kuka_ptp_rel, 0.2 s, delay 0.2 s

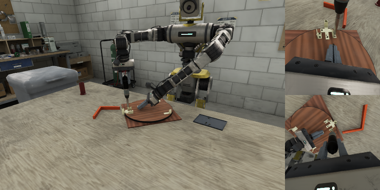R joints 87 32 -89 68 -90 93 -170, 537 -213 200, -8 -2 -100, 45 -89 -1, 30. L joints 77 -2 -129 67 -12 -8 -70, 493 -153 34, 36 -70 -62, -90 -44 -1, 2. Torso joints 434. Base. Camera 1280 328 481, -80 -47 -37, -49 87 -4

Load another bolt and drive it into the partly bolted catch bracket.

R: PTP_REL {A1 0.04, A2 0.24, A3 -0.17, A4 0.99, A5 -0.46, A6 -0.24, A7 0.81}
R: GRIP(19.9)
L: PTP_REL {A1 0.02, A2 -0.10, A3 -0.08, A4 -0.08, A5 0.08, A6 0.01, A7 0.03}
L: GRIP(0.0)
